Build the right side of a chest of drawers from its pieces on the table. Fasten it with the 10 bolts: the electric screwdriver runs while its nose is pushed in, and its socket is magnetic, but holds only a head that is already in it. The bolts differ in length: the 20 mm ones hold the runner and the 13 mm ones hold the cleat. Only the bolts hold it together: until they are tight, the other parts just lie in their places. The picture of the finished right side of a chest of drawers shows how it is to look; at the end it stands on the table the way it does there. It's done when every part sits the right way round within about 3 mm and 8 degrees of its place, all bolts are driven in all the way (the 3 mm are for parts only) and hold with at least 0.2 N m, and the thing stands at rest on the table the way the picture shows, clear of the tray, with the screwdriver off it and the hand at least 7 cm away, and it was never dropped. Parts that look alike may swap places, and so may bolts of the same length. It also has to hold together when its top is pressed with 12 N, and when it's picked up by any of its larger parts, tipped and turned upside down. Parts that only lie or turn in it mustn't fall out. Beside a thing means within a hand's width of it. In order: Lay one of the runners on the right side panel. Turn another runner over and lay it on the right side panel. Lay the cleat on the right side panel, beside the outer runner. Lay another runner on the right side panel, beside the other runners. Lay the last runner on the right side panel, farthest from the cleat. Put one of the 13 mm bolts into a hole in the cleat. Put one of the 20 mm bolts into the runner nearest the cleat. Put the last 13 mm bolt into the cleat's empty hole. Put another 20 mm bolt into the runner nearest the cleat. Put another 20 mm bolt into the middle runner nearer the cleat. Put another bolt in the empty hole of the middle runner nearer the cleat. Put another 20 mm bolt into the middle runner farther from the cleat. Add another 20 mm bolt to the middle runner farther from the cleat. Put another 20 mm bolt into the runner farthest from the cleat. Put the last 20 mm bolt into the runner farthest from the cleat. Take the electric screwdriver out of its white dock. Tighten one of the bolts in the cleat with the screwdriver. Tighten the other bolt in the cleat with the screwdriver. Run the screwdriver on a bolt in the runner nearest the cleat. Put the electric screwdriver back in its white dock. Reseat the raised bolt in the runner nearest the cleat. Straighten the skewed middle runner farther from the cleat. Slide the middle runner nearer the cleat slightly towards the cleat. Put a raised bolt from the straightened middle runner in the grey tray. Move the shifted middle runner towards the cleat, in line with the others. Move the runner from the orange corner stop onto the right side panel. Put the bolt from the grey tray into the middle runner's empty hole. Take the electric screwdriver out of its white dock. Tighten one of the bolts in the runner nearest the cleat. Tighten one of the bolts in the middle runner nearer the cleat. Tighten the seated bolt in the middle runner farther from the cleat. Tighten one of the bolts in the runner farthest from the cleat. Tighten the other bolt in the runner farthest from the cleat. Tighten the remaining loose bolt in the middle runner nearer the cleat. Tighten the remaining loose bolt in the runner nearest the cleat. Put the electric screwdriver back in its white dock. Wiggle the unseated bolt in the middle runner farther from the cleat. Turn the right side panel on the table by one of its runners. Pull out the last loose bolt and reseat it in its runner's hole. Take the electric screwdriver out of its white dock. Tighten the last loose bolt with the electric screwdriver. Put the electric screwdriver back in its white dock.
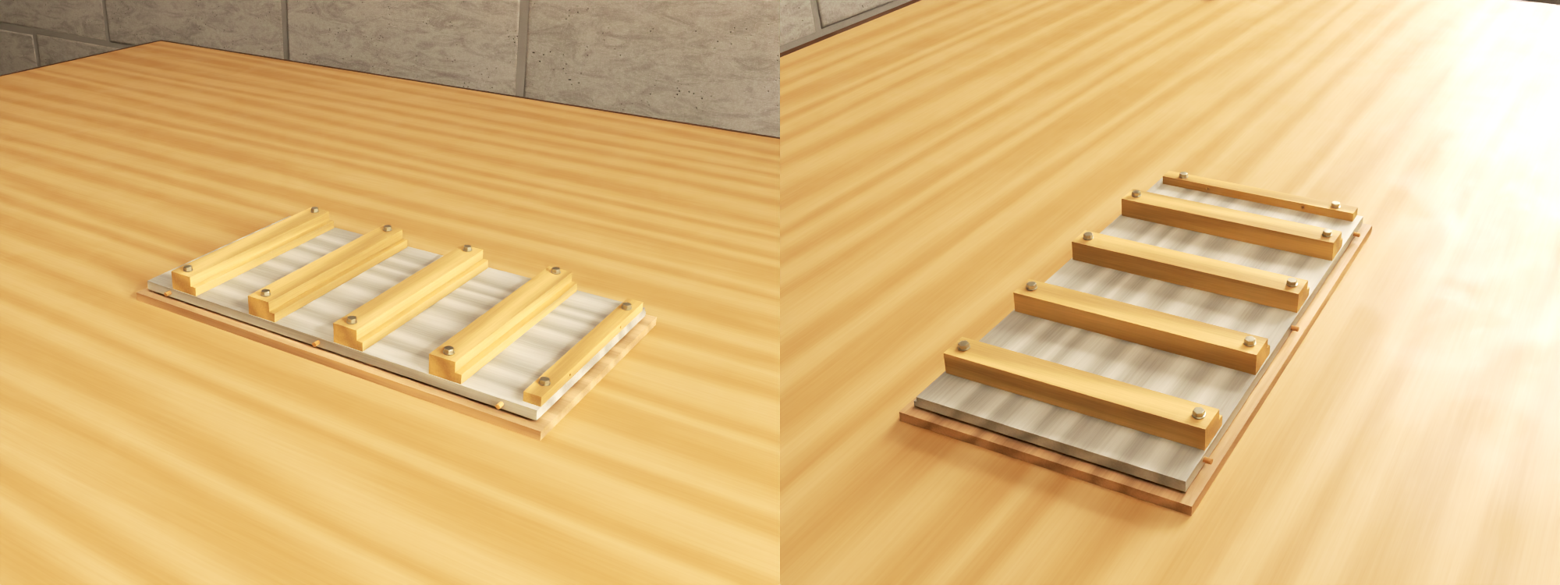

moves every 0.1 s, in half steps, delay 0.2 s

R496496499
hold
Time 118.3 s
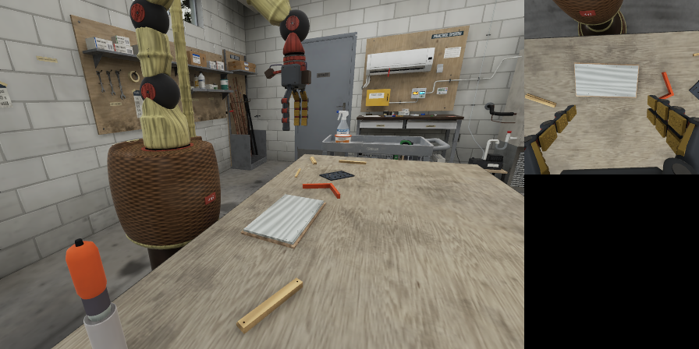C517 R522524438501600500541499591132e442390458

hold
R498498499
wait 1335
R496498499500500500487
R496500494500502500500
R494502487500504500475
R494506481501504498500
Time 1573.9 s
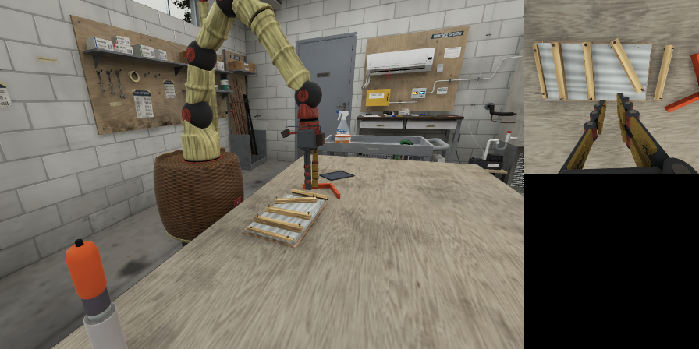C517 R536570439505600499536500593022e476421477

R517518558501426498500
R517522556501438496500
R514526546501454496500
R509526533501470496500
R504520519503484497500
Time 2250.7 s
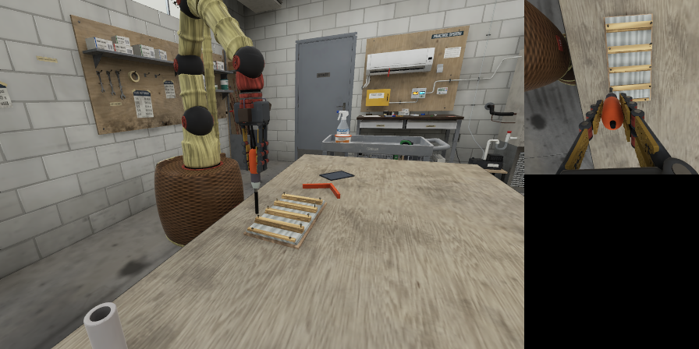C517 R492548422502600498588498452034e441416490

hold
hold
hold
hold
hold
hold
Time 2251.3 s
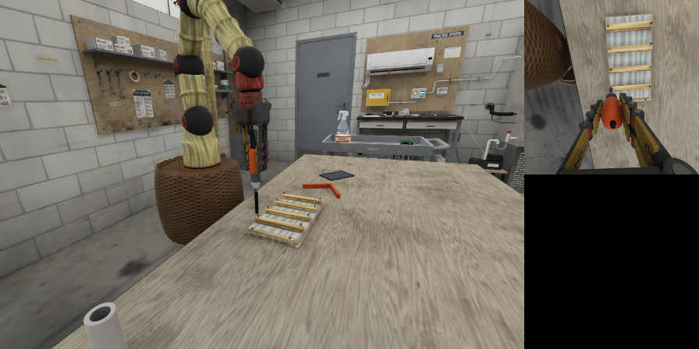C517 R492548422502600498588498452034e441416490

hold
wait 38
R500494500
R501494496
R502494494
R502496494
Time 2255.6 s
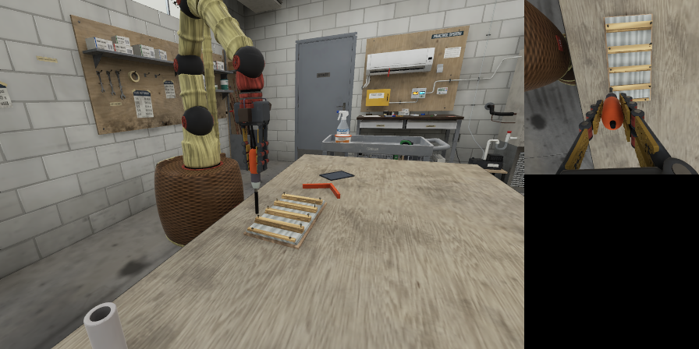C517 R492548422502600498588498452034e441416490

R500498496
R499498497
R500498500
R499500502
R497500503
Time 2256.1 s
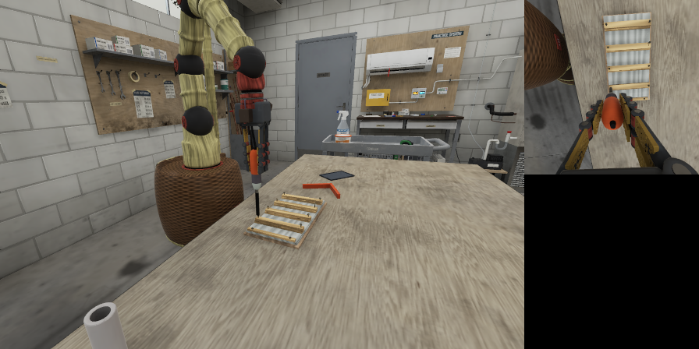C517 R492548420502600498588498452034e442417489

R497500503
R497502501
hold
R497504501
hold
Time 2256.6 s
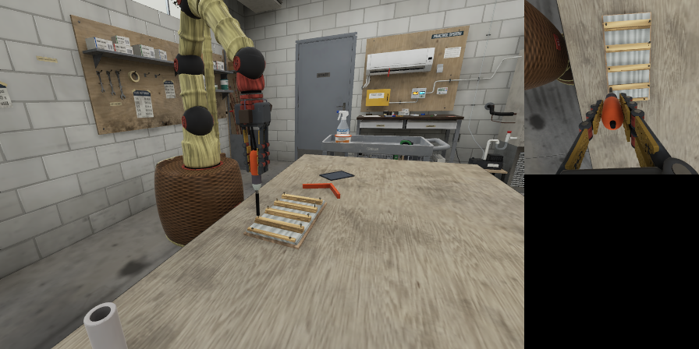C517 R492549420502600498588497452034e442417488

hold
hold
R497504501
hold
R497504503
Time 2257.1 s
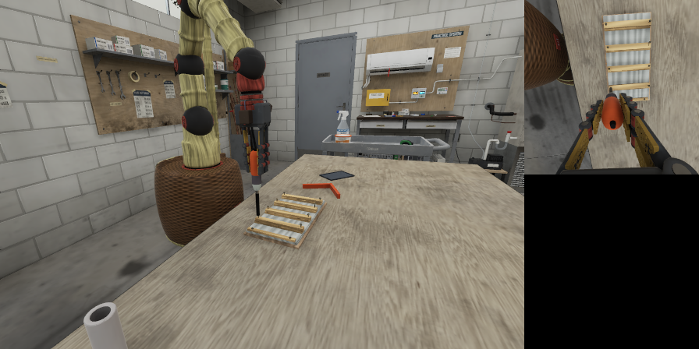C517 R492549420502600498588497452034e442417488

R499504504
hold
R500506500
hold
hold
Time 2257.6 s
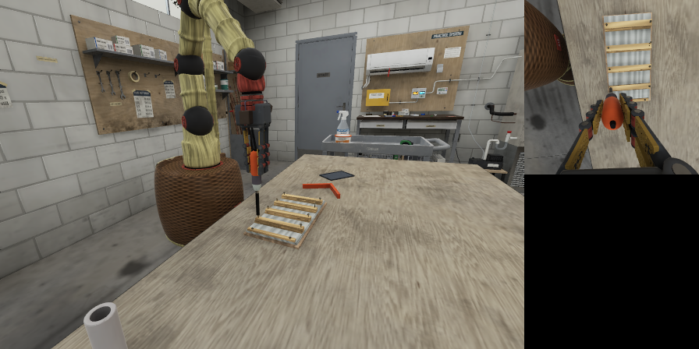C517 R493549420502600499588498452034e443417488

R497504503
hold
R497504501
hold
hold
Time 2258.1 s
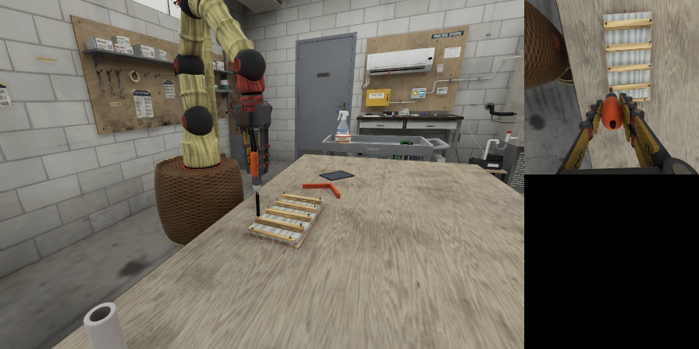C517 R492550420502600498588497452034e443417488

hold
hold
hold
hold
hold
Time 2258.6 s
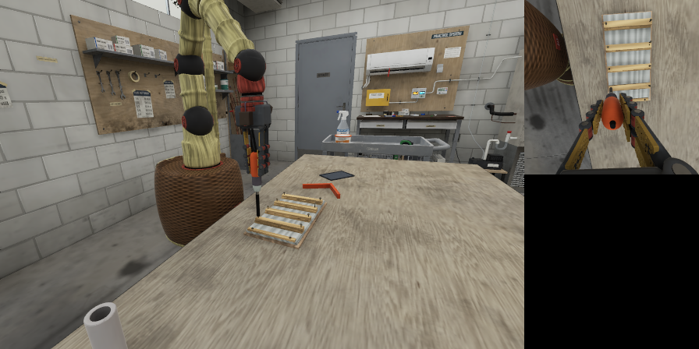C517 R492550420502600498588498452034e443417487

hold
hold
hold
hold
hold
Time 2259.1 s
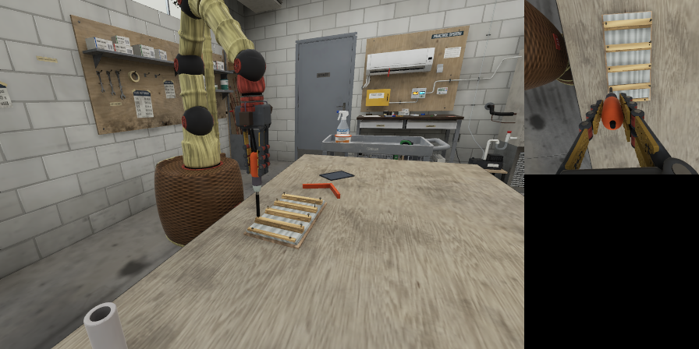C517 R492550420502600498588498452034e443417487

hold
hold
hold
hold
hold
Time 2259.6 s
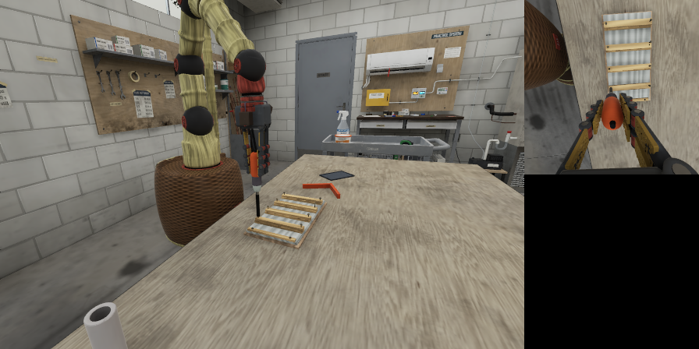C517 R492550420502600498588498452034e443417487

hold
hold
hold
hold
hold
hold
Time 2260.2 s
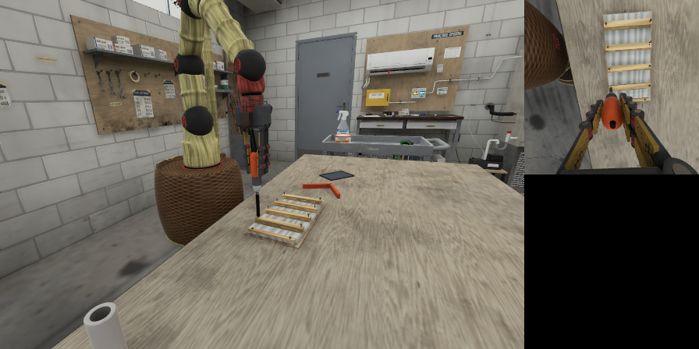C517 R492550420502600498588498452034e443417487

hold
hold
hold
hold
hold
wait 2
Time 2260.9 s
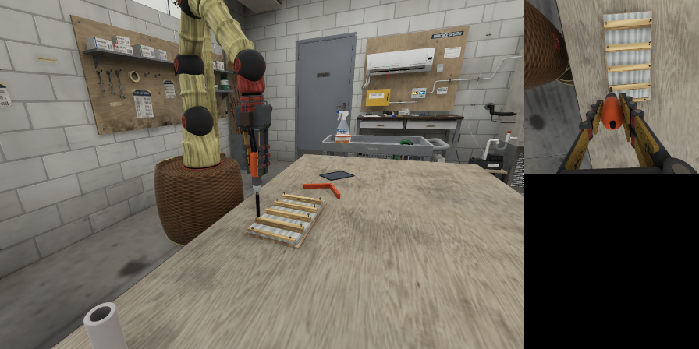C517 R492550420502600498588498452034e443417487

hold
hold
hold
hold
hold
hold
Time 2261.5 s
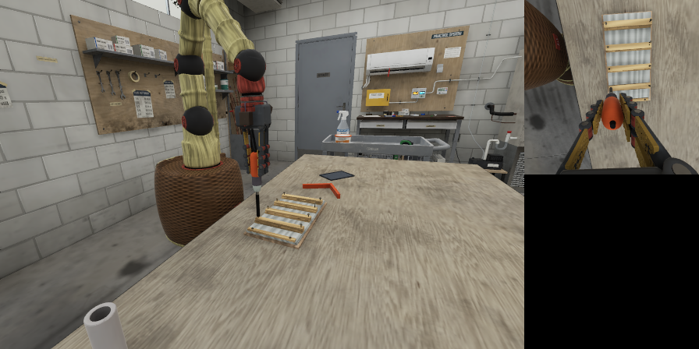C517 R492550420502600498588498452034e443417487

hold
hold
hold
hold
hold
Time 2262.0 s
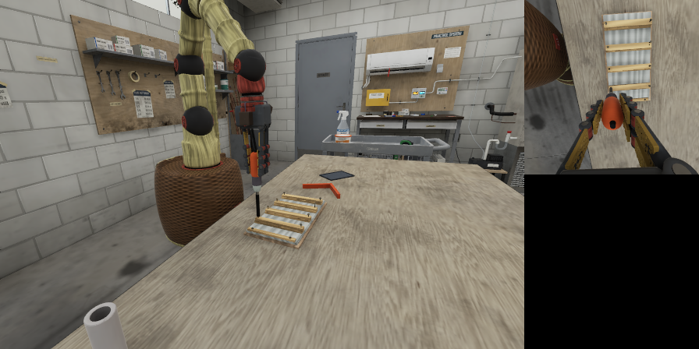C517 R492550420502600498588498452034e443417487

hold
hold
hold
hold
hold
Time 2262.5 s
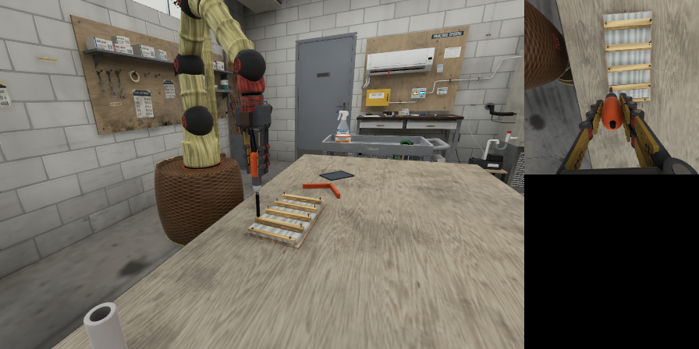C517 R492550420502600498588498452034e443417487

hold
hold
hold
hold
hold
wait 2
